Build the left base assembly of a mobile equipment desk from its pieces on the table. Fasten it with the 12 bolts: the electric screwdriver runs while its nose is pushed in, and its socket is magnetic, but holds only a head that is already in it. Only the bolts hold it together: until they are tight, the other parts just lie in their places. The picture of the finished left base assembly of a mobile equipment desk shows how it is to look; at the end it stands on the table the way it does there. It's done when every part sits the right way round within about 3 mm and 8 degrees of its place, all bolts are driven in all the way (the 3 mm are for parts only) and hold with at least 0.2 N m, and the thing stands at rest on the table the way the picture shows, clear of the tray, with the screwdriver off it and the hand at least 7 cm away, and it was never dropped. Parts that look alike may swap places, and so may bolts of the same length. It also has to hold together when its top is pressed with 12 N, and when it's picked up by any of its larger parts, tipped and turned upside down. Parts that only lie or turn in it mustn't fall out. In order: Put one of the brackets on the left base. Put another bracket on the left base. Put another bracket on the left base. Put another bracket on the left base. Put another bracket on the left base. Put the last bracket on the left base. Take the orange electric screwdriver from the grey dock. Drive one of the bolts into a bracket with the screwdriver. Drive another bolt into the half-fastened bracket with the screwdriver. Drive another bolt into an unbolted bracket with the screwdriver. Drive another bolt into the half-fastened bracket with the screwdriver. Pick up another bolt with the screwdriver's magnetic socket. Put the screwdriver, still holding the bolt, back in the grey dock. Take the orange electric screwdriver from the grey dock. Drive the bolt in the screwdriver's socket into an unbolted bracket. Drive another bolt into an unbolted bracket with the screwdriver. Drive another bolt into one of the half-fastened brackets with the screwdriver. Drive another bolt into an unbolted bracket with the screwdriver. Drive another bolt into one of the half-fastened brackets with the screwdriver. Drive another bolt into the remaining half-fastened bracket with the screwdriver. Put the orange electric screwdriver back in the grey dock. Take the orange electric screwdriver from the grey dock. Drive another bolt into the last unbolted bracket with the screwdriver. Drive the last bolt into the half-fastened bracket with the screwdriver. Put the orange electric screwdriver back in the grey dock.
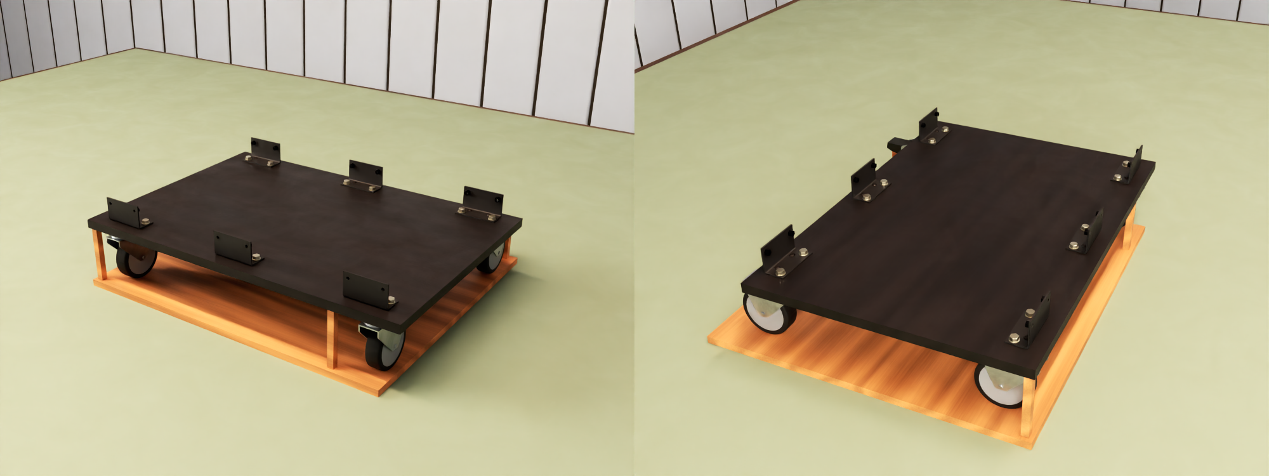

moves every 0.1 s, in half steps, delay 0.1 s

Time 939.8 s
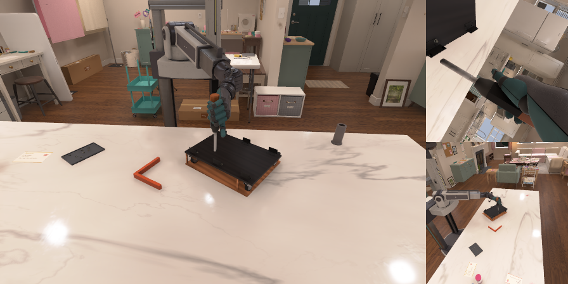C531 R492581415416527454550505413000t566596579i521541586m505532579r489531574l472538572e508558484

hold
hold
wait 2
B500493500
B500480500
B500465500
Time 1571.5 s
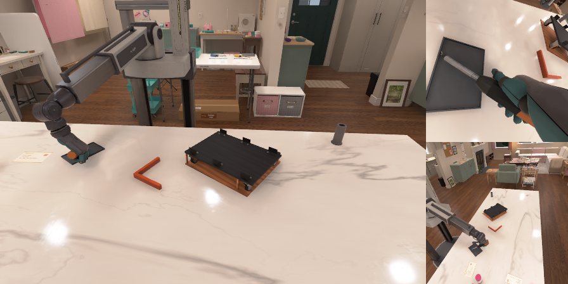C531 R360638436464592482590539519000t565596579i521543586m505535580r489532576l472539572e360574459

R456490485500534500500
R464490494500528500500
R477492497500518500500
hold
R500498500
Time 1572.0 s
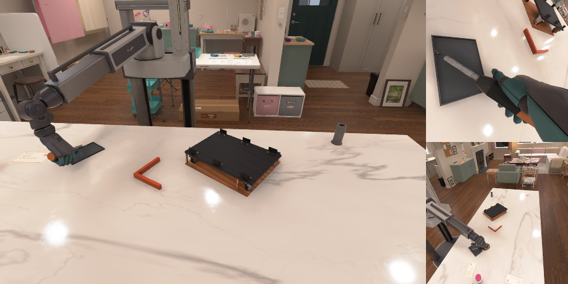C531 R350636434461592491592539496000t565596579i521543586m505535580r489532576l472539572e353573458

hold
R500498500
hold
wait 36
R501502504
R501508512
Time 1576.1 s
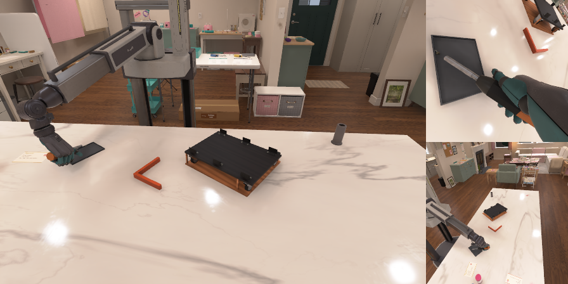C531 R350636434461592491592539496000t565596579i521543586m505535580r489532576l472539572e353573458

R502514518
R502516520
R502514518
R499508515
R500502510
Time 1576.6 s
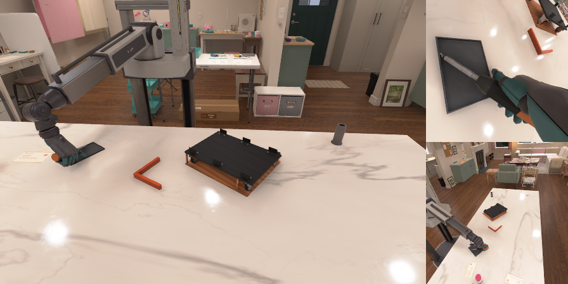C531 R351640438461592491592539496000t565596579i521543586m505535580r489532576l472539572e353576462

hold
R495498503500506500500
R481498506500518500500
R470500511500528500500
R469500515500530500500
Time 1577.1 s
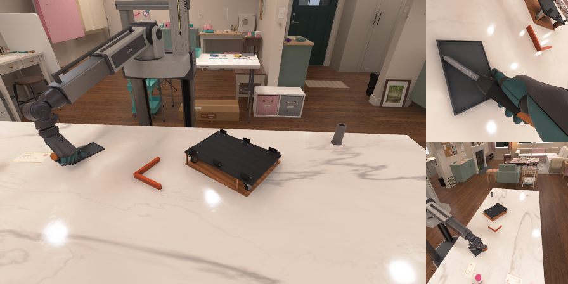C531 R348640440460592495591539488000t565596579i521543586m505535580r489532576l472539572e352576464

R477498517500526500500
R491498516498516500500
R504498516
R509498514
R511498514500500500500
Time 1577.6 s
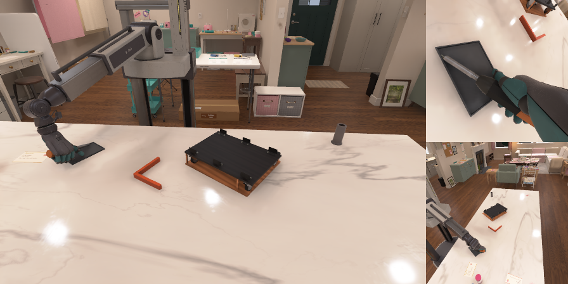C531 R345640445460592501588539474000t565596579i521543586m505535580r489532576l472539572e349576470

R509498510
R506498507
R505498505
R503498505
hold
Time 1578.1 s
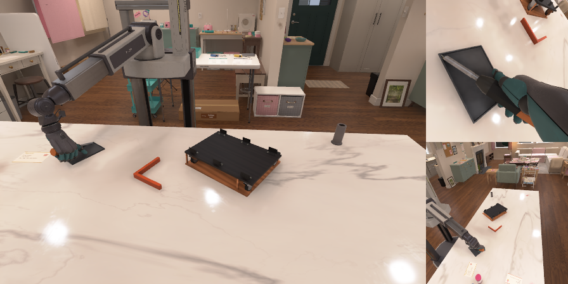C531 R347640447460591501588539474000t565596579i521543586m505535580r489532576l472539572e351576473

hold
R499500504
R499502506
R499504506
R497504507
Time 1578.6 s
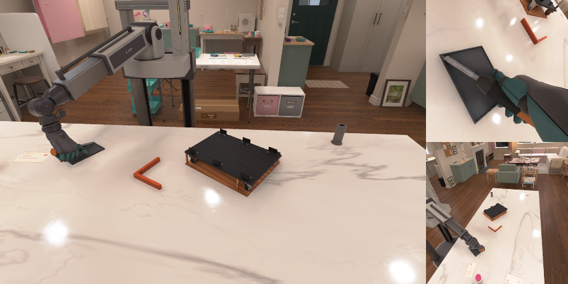C531 R347640448460592502588539473000t565596579i521543586m505535580r489532576l472539572e351576473

R496504509
R498502511
R498504509
hold
R499502506
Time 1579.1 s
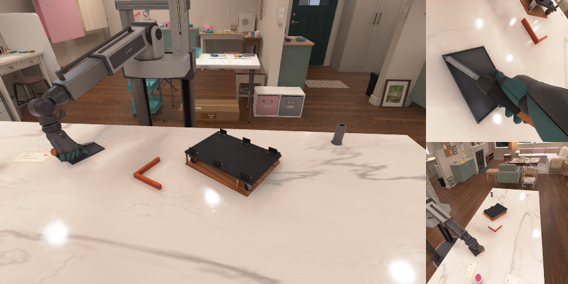C531 R346641449460592503588539473000t564597578i521543586m505535580r489532576l472539572e350576474

R500502508
R499504506
hold
hold
R500502502
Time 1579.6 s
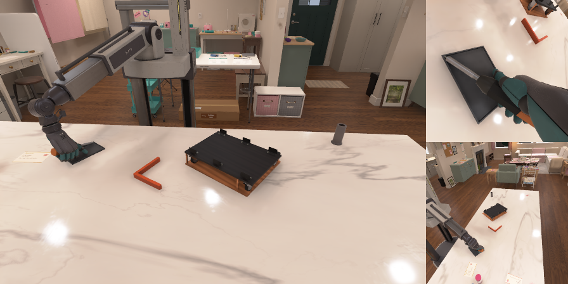C531 R346641450460592503588539473000t565597578i521543586m505535580r489532576l472539572e350576474

R500500500
R500500498
R501498496
R501496494
R500494490
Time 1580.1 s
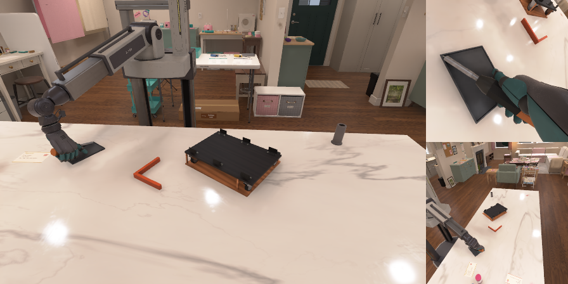C531 R346640449460592503588539474000t565596578i521544586m505535580r489532576l472539572e350576473

R499488486
R498478480
R495472477
R494470473
R494474475
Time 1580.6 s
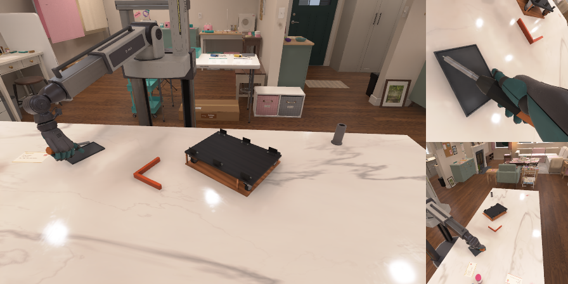C531 R345636444460592501588539474000t565596578i521544586m505535580r489532576l472539572e350573470

R496480481
R497486488
hold
hold
hold
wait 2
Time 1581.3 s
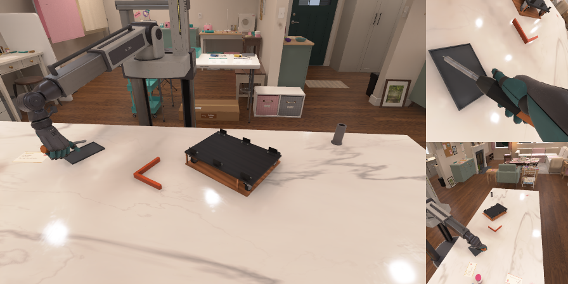C531 R345632440460591501588539474000t565596578i521544586m505535580r489532576l472539572e349569466

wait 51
R508494498
R521486495
R539474493496500501500
R559458491488498503500
R577446489482494504500
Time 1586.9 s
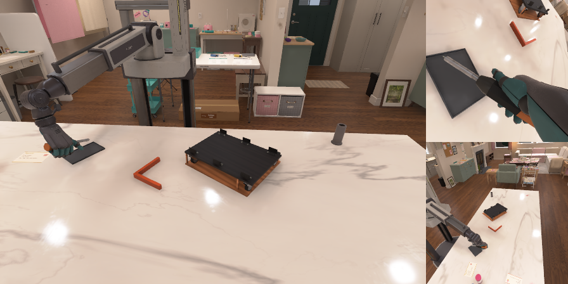C531 R351628439459591499588539473000t565596578i521544586m505535580r489532576l472539572e353567466

R589442486480494502500
R595446486480494502500
R598452488482494502500
R600458488484494502500
R602462487484496502500
